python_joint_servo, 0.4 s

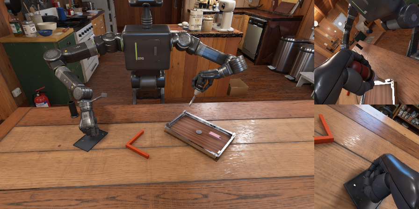R joints 70 67 -91 110 45 -39 65, 480 -264 19, 0 22 -98, 100 3 1, 0, tips 18 40 106, 19 52 108, 7 43 65, -10 40 58, -21 40 53. L joints 34 66 -18 106 129 -95 -78, 334 271 199, -3 -35 -94, 37 87 -33, 28, tips 15 -24 124, 23 -67 125, 6 -67 125, -10 -43 56, -22 -42 51. Torso joints 251. Base. Camera 1194 1 658, -84 5 -54, 5 100 0
right.servo_j([1.227, 1.172, -1.594, 1.923, 0.782, -0.683, 1.134])
right.gripper.move(0.000)
right.move_thumb(0.018, 0.040, 0.106)
right.move_index(0.019, 0.052, 0.108)
right.move_middle(0.007, 0.043, 0.065)
right.move_ring(-0.010, 0.040, 0.058)
right.move_little(-0.021, 0.040, 0.053)
left.servo_j([0.600, 1.147, -0.308, 1.852, 2.257, -1.663, -1.357])
left.gripper.move(0.028)
left.move_thumb(0.015, -0.024, 0.124)
left.move_index(0.023, -0.067, 0.125)
left.move_middle(0.006, -0.067, 0.125)
left.move_ring(-0.010, -0.043, 0.056)
left.move_little(-0.022, -0.042, 0.051)
torso.move(0.251)
base.move(0.000, 0.000, 0.000)

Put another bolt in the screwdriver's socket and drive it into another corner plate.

right.servo_j([1.242, 1.178, -1.588, 1.934, 0.808, -0.699, 1.118])
right.move_thumb(0.019, 0.055, 0.096)
right.move_index(0.022, 0.037, 0.097)
right.move_middle(0.007, 0.044, 0.063)
right.move_ring(-0.010, 0.043, 0.056)
right.move_little(-0.021, 0.042, 0.051)
left.servo_j([0.602, 1.147, -0.307, 1.852, 2.258, -1.663, -1.355])
left.gripper.move(0.013)
left.move_thumb(0.017, -0.054, 0.113)
left.move_index(0.020, -0.049, 0.120)
left.move_middle(0.006, -0.054, 0.120)
